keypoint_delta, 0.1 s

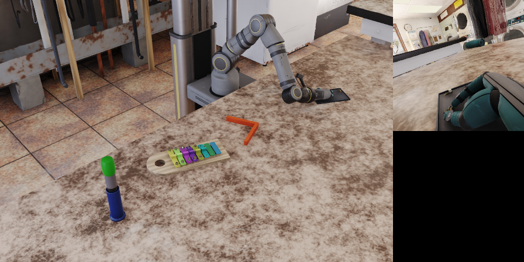R 530 955 1612, 41 44 80, 91 -10 -41, 4, tips 14 27 105, 13 51 106, 5 37 62. Base. Camera 967, -2 58 82, 100 3 0

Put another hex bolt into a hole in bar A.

R501501500503498499495499503t498504500i500495500m500500500
